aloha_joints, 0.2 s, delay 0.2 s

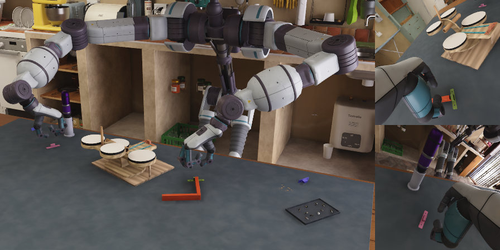R joints 118 57 -113 66 125 -96 -138, 675 -526 817, 0 0 -100, -78 62 0, 11, tips 24 36 134, 26 80 135, 9 54 93. L joints 121 52 -113 107 73 -34 17, 719 147 827, 0 1 -100, -69 73 1, 11, tips 24 -35 133, 26 -80 135, 9 -54 93. Torso joints 414. Base. Camera 2038 650 1547, -86 -35 -37, -38 93 0
[2.110, 0.903, -1.972, 1.876, 1.279, -0.586, 0.297, 0.10, 0.024, -0.035, 0.133, 0.026, -0.080, 0.135, 0.009, -0.054, 0.093, 2.062, 0.994, -1.969, 1.143, 2.184, -1.670, -2.416, 0.09, 0.024, 0.036, 0.134, 0.026, 0.080, 0.135, 0.009, 0.054, 0.093, 0.414, 0.000, 0.000, 0.000]

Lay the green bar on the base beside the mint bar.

[2.105, 0.887, -1.977, 1.796, 1.642, -0.554, -0.227, 0.10, 0.024, -0.035, 0.133, 0.026, -0.081, 0.135, 0.009, -0.054, 0.093, 2.068, 0.997, -1.968, 1.147, 2.183, -1.673, -2.414, 0.09, 0.024, 0.036, 0.134, 0.026, 0.081, 0.135, 0.009, 0.054, 0.093, 0.411, 0.000, 0.000, 0.000]
